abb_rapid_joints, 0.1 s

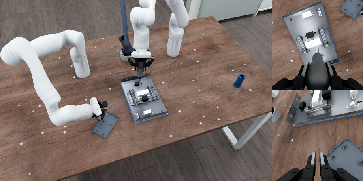R joints -38 61 -41 91 1 69 91, 429 -273 75, -42 60 -68, 89 12 -45, 8. L joints 76 27 39 88 -18 70 -15, 356 -36 245, 1 -1 -100, -34 -94 1, 34. Camera 1131 -336 1096, -58 21 -78, 32 95 1
T_ROB_R: MoveAbsJ [-37.7,61.2,-41.1,91.2,0.6,69.2,91.1], vmax, fine, tool0;
T_ROB_R: g_MoveTo 7.6;
T_ROB_L: MoveAbsJ [75.9,27.3,38.5,88.0,-17.9,70.3,-14.9], vmax, fine, tool0;
T_ROB_L: g_MoveTo 34.2;

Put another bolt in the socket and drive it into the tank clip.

T_ROB_R: MoveAbsJ [-29.3,53.2,-32.7,93.8,0.1,64.4,79.9], vmax, fine, tool0;
T_ROB_R: g_MoveTo 8.8;
T_ROB_L: MoveAbsJ [75.8,22.6,39.6,97.2,-15.7,65.3,-12.2], vmax, fine, tool0;
T_ROB_L: g_MoveTo 0.2;
